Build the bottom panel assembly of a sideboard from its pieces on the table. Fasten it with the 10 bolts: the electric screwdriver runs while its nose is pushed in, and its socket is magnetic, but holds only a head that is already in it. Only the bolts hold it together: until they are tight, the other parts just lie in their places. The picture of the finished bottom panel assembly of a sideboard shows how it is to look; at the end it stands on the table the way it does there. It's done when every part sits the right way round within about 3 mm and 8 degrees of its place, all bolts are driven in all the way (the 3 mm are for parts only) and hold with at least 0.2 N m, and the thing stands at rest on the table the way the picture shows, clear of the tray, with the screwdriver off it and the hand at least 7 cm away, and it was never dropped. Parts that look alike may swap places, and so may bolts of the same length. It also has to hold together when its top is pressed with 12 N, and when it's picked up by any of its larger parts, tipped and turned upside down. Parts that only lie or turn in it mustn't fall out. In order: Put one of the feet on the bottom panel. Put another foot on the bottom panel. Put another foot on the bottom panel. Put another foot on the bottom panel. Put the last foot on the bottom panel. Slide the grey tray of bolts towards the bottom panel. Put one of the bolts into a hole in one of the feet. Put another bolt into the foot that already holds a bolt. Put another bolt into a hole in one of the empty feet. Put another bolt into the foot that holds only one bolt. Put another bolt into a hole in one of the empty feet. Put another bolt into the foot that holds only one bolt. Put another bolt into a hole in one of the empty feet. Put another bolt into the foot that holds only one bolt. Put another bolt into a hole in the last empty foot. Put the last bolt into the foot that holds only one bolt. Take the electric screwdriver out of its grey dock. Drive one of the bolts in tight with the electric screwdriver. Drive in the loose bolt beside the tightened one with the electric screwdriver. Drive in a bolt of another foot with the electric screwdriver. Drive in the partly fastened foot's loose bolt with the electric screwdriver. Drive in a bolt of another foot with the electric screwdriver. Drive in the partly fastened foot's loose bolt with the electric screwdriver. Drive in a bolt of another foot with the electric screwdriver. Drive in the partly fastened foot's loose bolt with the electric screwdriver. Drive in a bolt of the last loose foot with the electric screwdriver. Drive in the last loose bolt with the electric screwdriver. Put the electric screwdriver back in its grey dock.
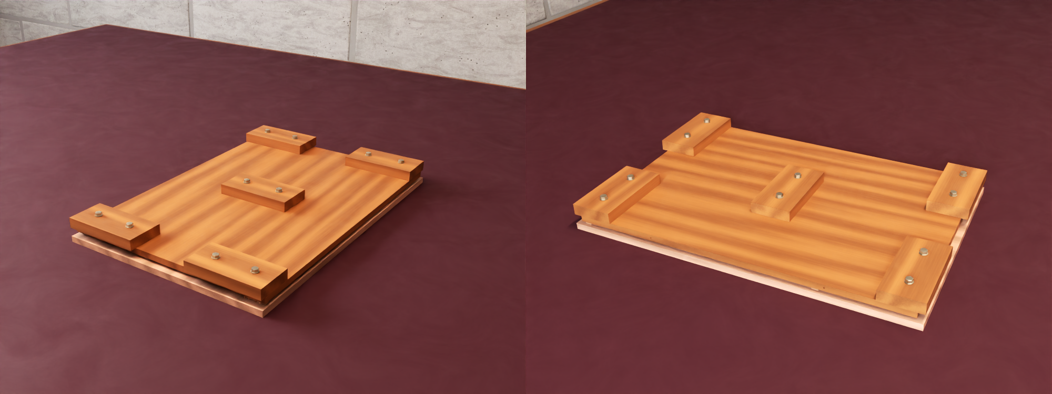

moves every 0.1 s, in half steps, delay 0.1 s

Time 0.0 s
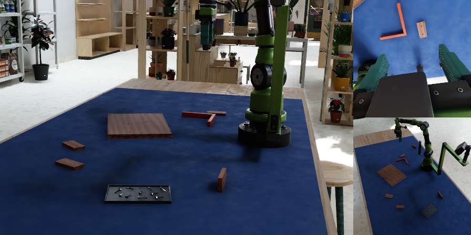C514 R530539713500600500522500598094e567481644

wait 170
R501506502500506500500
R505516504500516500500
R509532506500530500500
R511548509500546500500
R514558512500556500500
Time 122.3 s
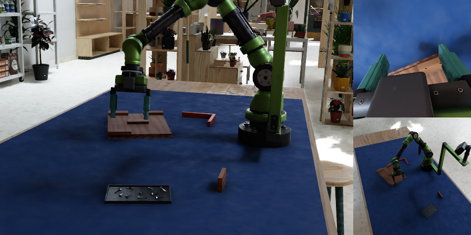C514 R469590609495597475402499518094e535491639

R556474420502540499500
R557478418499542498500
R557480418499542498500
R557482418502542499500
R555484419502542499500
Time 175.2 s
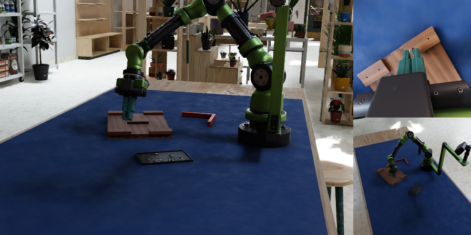C514 R462597631490592463403500526006e532501661

R499524498
R497520500
R498516501
R500512500
R502508499
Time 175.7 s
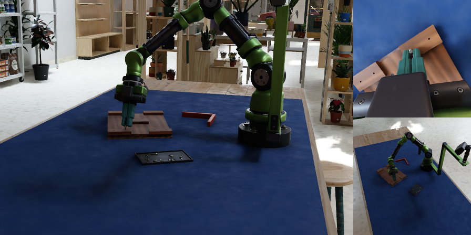C514 R462603631490592463403500526006e530504662

hold
hold
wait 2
R498500501500500500514
R498500501500500500512
R500500500
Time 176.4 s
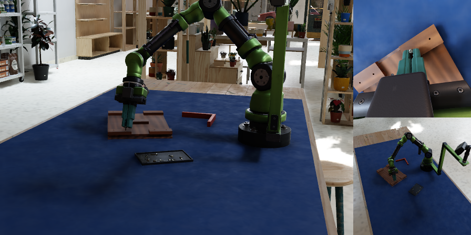C514 R462603631490592463403500526006e529504662

hold
hold
hold
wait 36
R500494500
R500478500
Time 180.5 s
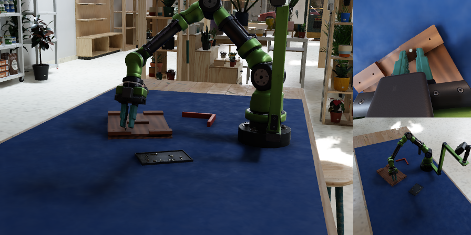C514 R462603631490592463403500526018e529504662

R507464493504496499493
R522458469519488496500
R539462445534480493500
R548472433543476491500
R553480430546472492500
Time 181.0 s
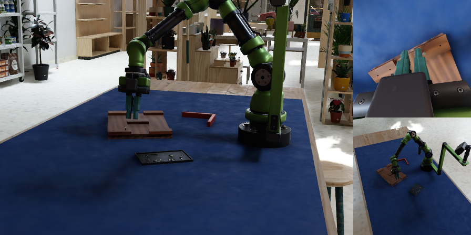C514 R470593621497599484401499513011e534493646

R554486427548472495500
R554492427549472497500
R553494426549472500500
R551496424550470504500
R547498425549470507500e488512428
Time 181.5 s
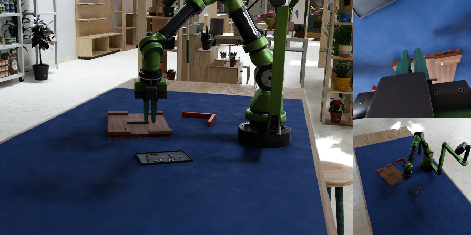C514 R485590601495595530401500485011e537490623

R545506426547472508500
R547512425545472512500
R547516425545472515500
R544520424543472516500
R544524424542472517500
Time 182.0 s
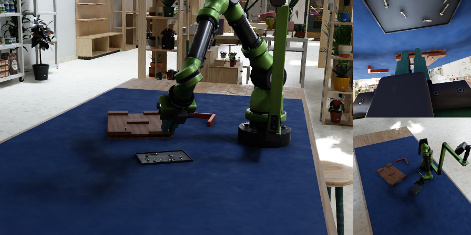C514 R497593582474575561408500461011e533496603

R543526425540474518500e500570394
R538528436533478518500e494576416
R522532462520486510500e487562450
R510530486508494504500
R502518496e488518494
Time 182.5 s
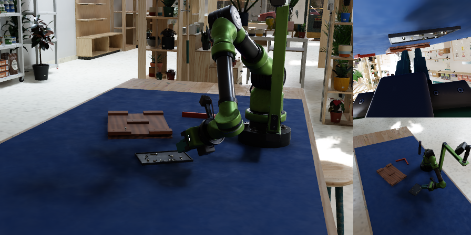C514 R507602567452550572417500445011e533515578

hold
hold
hold
hold
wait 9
R500500503
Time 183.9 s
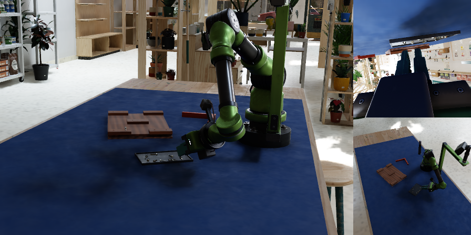C514 R507602567452550572417500444011e532516578

R492502513500502500500
R483506524500506500500
R475508540500510500500
R470512548500512500500
R475514537500510500500
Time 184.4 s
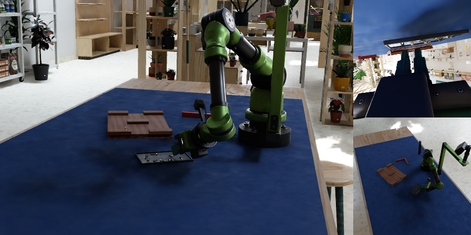C514 R502604574456550574414500449011e529516581

R485516523500506500500
R493514510
R498512504500500500489
hold
R500502500
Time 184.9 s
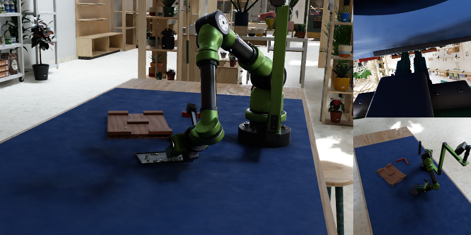C514 R499607578459550576412500452011e525518583

hold
hold
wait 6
Re552480463
hold
hold
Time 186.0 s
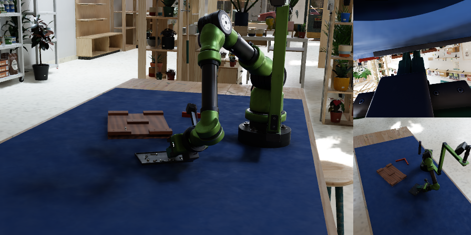C514 R499607578459550576412500452006e532515578

hold
hold
R500498500
R500480500e495488513
R496460505496502498500
R483450524485510493500
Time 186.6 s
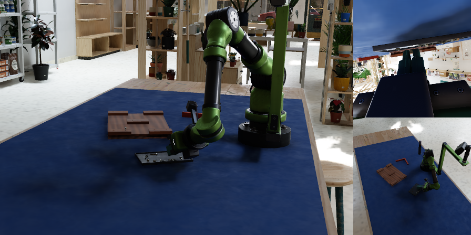C514 R499604578459551576412500452006e532514580

R470448544472518488500
R459456556460522482500
R453464565453526482500
R450472570450528484500
R445478571446528487500
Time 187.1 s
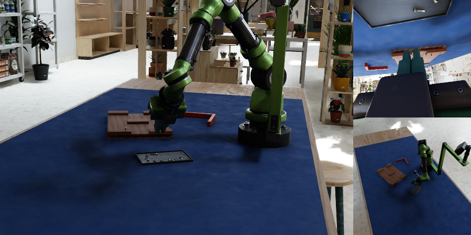C514 R487592594484581556404500473006e531495610

R442484571446528490500
R442490571447528494500
R441496569446528497500
R437498567446530500500
R437504567445530502500
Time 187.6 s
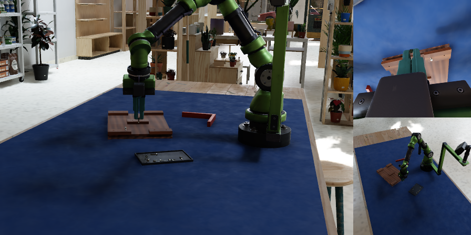C514 R470589612500600509400500500006e531493635

R438510569445528505500
R437514567445528510500
R441516562451526510500
R459524542469518508500
R480528520483508504500
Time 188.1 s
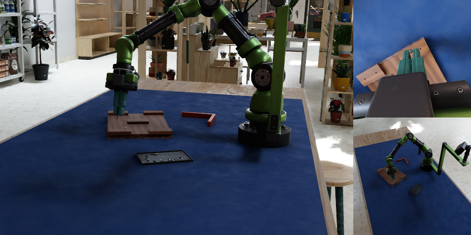C514 R454593629491593465403500524006e527504659

R492520506
hold
hold
hold
hold
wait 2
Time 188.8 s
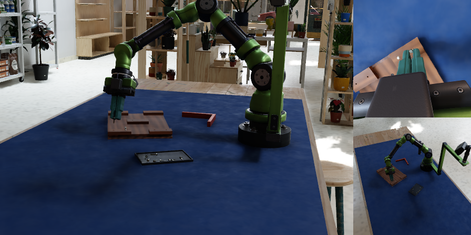C514 R453596629490592462403500524006e526506661

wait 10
R500502500
R498514501
R500526503
R500526503
R500522500
R500516500
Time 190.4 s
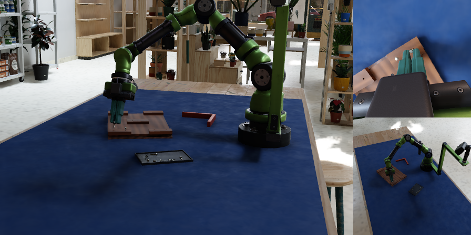C514 R453601630490592462403500524006e524508662

R500512500
hold
R500502500
hold
hold
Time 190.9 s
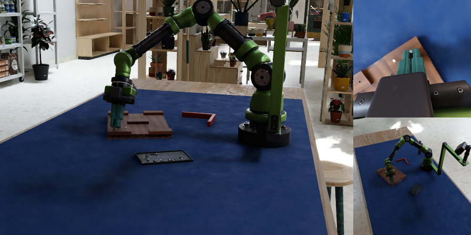C514 R453603630490592462403500524006e524509662

hold
hold
hold
hold
hold
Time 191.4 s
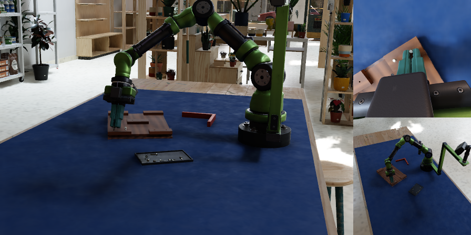C514 R453603630490592462403500524006e524509662

hold
hold
hold
hold
hold
